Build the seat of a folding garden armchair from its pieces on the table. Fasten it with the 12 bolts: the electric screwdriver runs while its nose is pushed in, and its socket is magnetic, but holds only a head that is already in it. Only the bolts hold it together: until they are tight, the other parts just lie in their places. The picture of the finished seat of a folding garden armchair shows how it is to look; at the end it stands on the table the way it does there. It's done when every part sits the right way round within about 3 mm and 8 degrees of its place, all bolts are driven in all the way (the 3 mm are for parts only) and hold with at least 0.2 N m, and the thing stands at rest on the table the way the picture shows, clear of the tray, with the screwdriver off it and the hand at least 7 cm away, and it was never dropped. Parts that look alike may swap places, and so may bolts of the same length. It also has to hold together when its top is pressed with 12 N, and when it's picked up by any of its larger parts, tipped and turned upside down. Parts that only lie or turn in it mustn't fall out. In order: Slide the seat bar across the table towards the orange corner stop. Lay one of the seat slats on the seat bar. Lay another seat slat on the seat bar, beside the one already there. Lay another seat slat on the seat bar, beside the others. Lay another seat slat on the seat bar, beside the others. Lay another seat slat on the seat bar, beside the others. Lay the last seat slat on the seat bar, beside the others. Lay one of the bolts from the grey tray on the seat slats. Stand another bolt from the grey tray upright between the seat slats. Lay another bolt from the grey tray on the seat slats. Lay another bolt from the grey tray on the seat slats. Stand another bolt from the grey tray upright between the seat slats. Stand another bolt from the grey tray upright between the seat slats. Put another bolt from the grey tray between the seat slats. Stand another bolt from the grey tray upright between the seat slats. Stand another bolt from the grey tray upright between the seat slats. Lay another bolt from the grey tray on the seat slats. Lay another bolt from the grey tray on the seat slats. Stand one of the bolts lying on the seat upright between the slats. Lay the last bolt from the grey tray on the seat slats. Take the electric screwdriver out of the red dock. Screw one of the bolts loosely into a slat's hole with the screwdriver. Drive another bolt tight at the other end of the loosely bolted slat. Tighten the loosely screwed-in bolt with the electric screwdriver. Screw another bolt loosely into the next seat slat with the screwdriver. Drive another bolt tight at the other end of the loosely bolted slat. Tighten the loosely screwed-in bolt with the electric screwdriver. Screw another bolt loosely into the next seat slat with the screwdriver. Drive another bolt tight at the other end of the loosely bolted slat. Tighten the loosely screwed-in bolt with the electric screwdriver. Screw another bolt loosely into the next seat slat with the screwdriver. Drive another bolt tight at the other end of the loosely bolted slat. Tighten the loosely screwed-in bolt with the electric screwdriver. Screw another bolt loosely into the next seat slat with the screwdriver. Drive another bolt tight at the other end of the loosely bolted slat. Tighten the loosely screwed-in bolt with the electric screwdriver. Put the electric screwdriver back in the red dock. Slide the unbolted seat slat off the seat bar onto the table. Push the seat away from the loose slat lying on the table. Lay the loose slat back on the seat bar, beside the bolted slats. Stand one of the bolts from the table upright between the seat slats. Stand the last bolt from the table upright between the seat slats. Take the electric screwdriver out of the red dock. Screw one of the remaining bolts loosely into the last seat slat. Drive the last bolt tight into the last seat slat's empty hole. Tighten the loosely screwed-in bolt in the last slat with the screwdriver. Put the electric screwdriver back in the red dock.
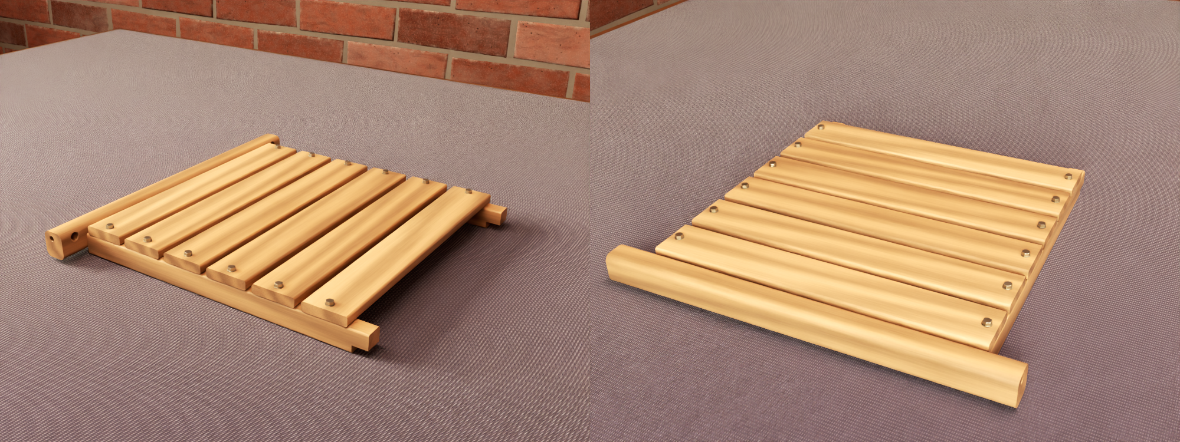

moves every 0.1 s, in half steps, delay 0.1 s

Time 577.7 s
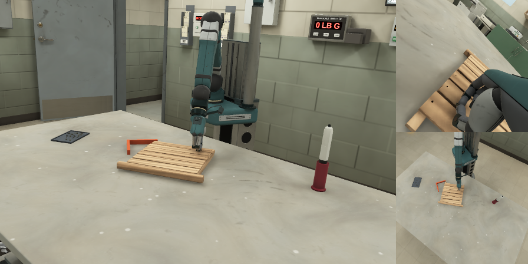C517 R514618573506600499478500402000t517540607i519553608m506543570e522496655

hold
hold
hold
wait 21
Rt500501500i500499500
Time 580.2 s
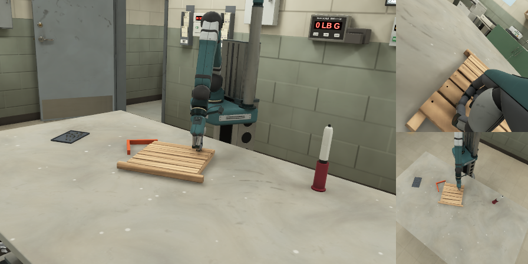C517 R514618573506600499478500402000t518540606i519553608m506543570e522496655

Rt500498500i500502500
Rt500495500i500505500
Rt500493500i499508500m500500501
Ri499506500m500500502
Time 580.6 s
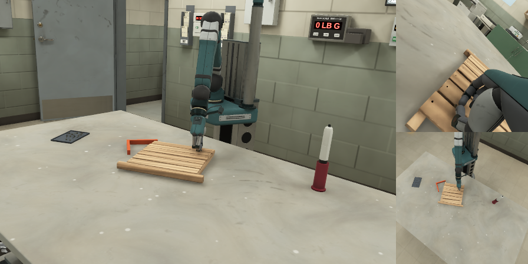C517 R514618573506600499478500402000t518537606i519556608m506544570e522496655

Rm500500503
hold
Rm500500502
Rm500500502
R498488500
R494466498500500500500
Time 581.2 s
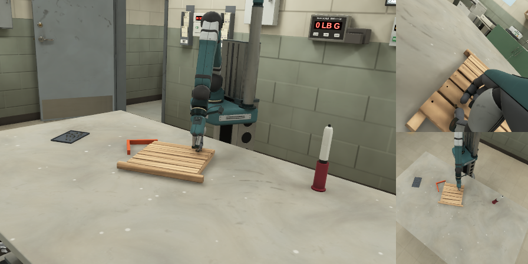C517 R514618573506600499478500402004t518533606i518561608m506543574e522496656

R474460498500504502500
R440472498500510502500
R414488498500516502500
R402494500502518502500
